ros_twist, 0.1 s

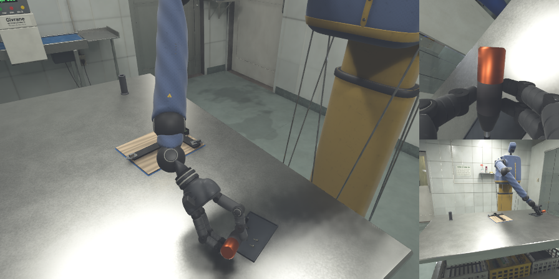R 750 178 73, -20 80 -57, 61 -35 -71, 28, tips 0 -26 176, 15 25 178, -15 25 178. Base. Camera 1064 524 669, -48 -69 -54, -82 57 0

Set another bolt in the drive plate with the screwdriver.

twist: {linear: {x: -0.042, y: -0.008, z: 0.003}, angular: {x: 0.01, y: 0.00, z: 0.10}}
gripper: {position: 0.014}
thumb: {thumb_x: 0.000, thumb_y: 0.000, thumb_z: 0.000}
index: {index_x: 0.000, index_y: 0.000, index_z: 0.000}
middle: {middle_x: 0.000, middle_y: 0.000, middle_z: 0.000}
cmd_vel: {linear: {x: 0.000, y: 0.000}, angular: {z: 0.00}}
